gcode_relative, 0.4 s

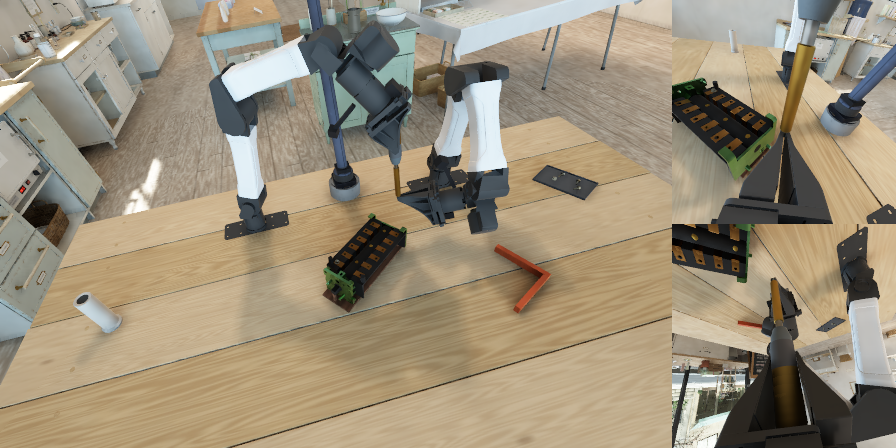R 223 83 281, 27 62 -74, -92 40 0, 30. L 231 102 130, -34 -89 -30, -93 37 -3, 4. Camera 820 -148 682, -70 9 -70, 23 97 -11

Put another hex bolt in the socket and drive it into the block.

T1 G91 G1 X2.2 Y6.4 Z-3.3 A-2.3 B1.1 C0.0 S24.9
T2 G91 G1 X-0.5 Y0.7 Z-3.3 A0.8 B-0.8 C-0.6 S2.3
